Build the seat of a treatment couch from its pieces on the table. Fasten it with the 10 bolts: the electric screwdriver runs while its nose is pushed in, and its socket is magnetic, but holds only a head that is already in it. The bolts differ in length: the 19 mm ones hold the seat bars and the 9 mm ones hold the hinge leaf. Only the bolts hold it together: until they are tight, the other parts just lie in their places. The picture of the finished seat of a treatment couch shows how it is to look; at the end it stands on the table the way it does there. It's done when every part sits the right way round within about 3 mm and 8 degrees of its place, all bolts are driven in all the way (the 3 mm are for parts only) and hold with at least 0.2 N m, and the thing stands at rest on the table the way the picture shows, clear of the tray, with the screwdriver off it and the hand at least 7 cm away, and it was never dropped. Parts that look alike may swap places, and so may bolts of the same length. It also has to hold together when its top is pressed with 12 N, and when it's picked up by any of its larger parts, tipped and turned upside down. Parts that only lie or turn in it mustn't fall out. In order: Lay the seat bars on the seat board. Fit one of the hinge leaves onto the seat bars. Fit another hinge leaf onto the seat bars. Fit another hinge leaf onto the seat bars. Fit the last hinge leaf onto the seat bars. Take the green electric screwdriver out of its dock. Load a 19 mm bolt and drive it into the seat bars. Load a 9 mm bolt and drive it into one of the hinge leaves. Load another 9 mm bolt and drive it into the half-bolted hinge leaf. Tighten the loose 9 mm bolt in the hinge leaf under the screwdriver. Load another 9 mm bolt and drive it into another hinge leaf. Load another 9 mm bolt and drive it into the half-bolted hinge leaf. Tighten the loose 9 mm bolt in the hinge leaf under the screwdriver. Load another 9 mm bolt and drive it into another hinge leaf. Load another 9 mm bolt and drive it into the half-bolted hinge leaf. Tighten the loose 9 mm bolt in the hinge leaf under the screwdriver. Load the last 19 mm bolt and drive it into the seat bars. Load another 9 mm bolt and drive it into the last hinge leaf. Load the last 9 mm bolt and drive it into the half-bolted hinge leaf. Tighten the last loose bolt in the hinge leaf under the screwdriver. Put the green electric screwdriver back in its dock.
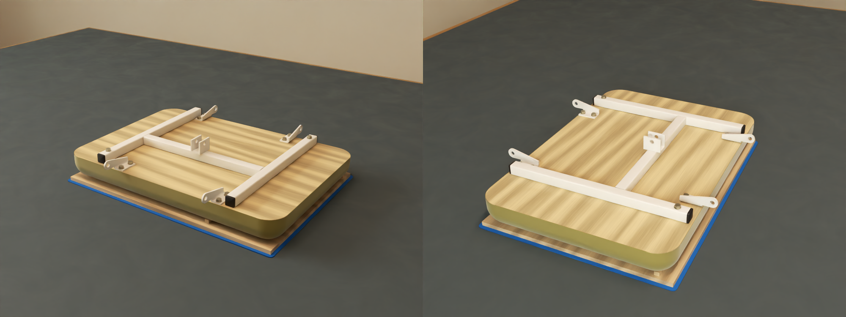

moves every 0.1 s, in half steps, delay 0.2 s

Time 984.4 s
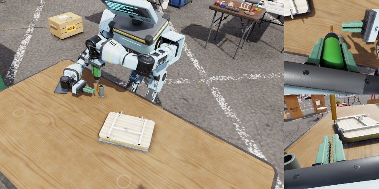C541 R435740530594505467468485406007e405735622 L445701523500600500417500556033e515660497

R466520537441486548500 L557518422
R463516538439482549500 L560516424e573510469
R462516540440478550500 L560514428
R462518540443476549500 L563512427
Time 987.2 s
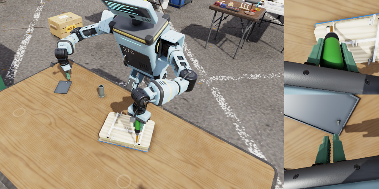C541 R375762588506600499434505575007e383705665 L511723441500600501417500556033e573673485

R491528509502484505500
R497518503501494503500
R501510498
hold
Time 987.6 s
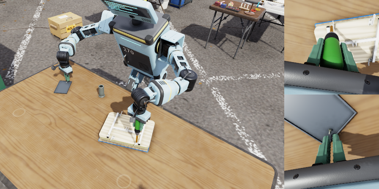C541 R373768590500600500423500564007e384705666 L511723441500600501417500556033e573673485

hold
R500500500
hold
hold
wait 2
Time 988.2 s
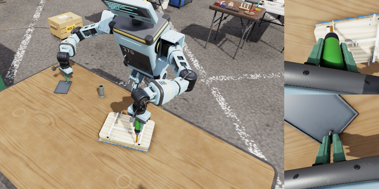C541 R373768590500600500423500564007e384705666 L511723441500600501417500556033e573673485

hold
hold
hold
hold
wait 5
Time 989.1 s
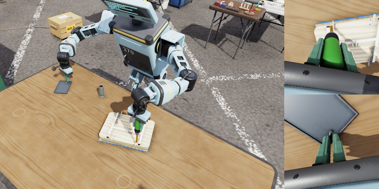C541 R373768590500600500423500564007e384705666 L511723441500600501417500556033e573673485

hold
hold
hold
hold
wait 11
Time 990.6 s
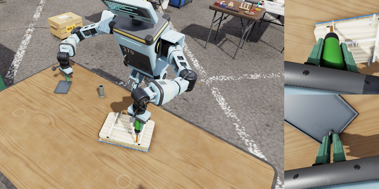C541 R373768590500600500423500564007e384705666 L511723441500600501417500556033e573673485

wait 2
R498500499
R494500495
R490502489500500500503
R487504485500498500500
R485506485
R490508489
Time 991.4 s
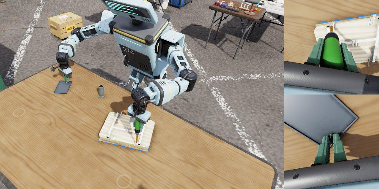C541 R371769588500600500423500563010e384707664 L511723441500600501417500556033e573673485

R495510496
R498508499
R502506501
hold
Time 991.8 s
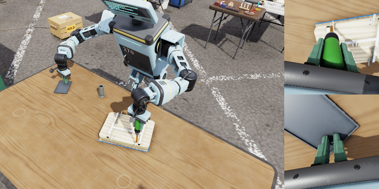C541 R369770586500600500423500563010e384708662 L511723441500600501417500556033e573673485

R500500500
R500500500500500500497
R500500500500500500505
hold
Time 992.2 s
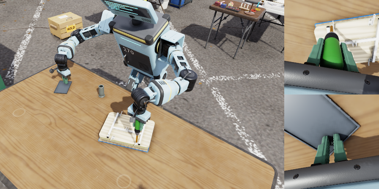C541 R369771586500600500423500563007e384708662 L511723441500600501417500556033e573673485

hold
hold
hold
hold
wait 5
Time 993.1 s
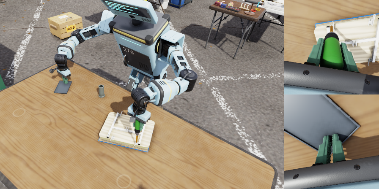C541 R369771586500600500422500563006e384708662 L511723441500600501417500556033e573673485

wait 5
R500498500
hold
R499496497
R497498492
R495500487
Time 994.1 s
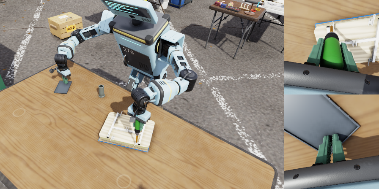C541 R369770586500600500423500563006e384708662 L511723441500600501417500556033e573673485

R496500489
R498502495
hold
hold
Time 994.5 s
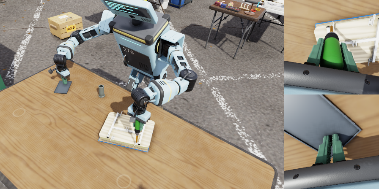C541 R369771584500600500423500563006e384710659 L511723441500600501417500556033e573673485

R498500499
R500500500500500500515
R500500500500500500503
hold
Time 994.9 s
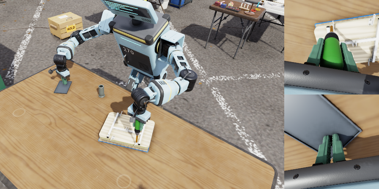C541 R369771584500600500423500563013e384710659 L511723441500600501417500556033e573673485

hold
hold
hold
hold
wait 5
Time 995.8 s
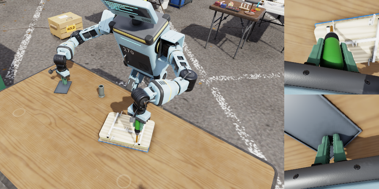C541 R368771584500600500423500563009e384710659 L511723441500600501417500556033e573673485

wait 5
R500496500
R502492501500502500500
R504490502500510500500
R507490503500520500500
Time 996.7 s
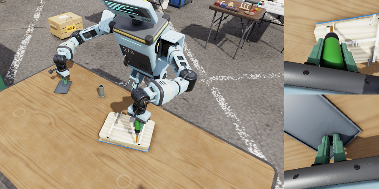C541 R369770584500600500423500563009e384709659 L511723441500600501417500556033e573673485

R512492508500536500500
R515496511500550500503
R513498510500546500503
R510498507500532500503
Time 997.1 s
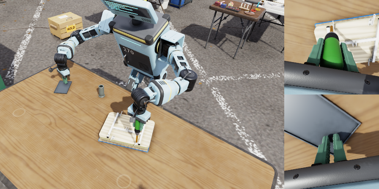C541 R371768585500600500438500578009e384709661 L511723441500600501417500556033e573673485

R505500504500516500496
hold
R500500500
hold
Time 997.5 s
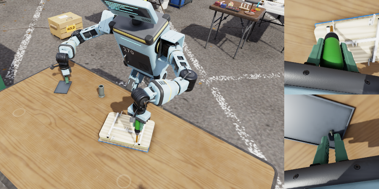C541 R372768586500600500455500589007e385710662 L511723441500600501417500556033e573673485

hold
hold
hold
hold
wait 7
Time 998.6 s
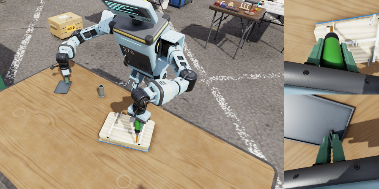C541 R372768586500600500455500589006e385710662 L511723441500600501417500556033e573673485

hold
hold
hold
hold
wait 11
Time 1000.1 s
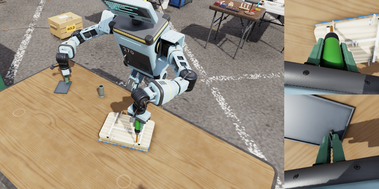C541 R372768586500600500455500589006e385710662 L511723441500600501417500556033e573673485

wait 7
R502502501500502500500
R501506503500504500500
R501510503
R502512501500502500500
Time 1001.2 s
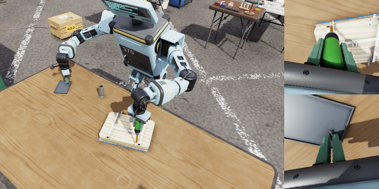C541 R373768586500600500455500590006e385710662 L511723441500600501417500556033e573673485

R500512500
R498508499
hold
hold
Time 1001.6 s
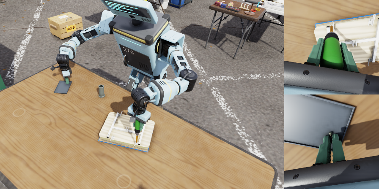C541 R373771586500600500457500590006e386711662 L511723441500600501417500556033e573673485

hold
hold
hold
hold
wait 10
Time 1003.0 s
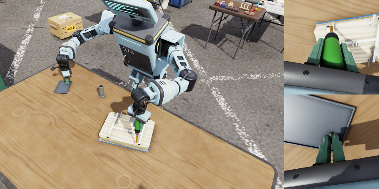C541 R373771586500600500457500590006e385711662 L511723441500600501417500556033e573673485

hold
R499500502500500500503
R499500502500500500503
R500500500
hold
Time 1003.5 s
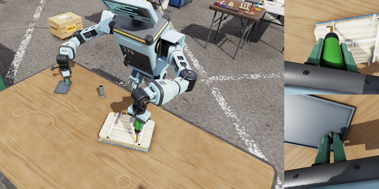C541 R372771587500600500457500590008e385711662 L511723441500600501417500556033e573673485

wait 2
R500500500500500500503
R500500500500500500503
R500500500500500500495
hold
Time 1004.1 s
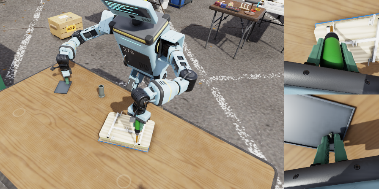C541 R372771586500600500457500590011e385711662 L511723441500600501417500556033e573673485

hold
hold
hold
hold
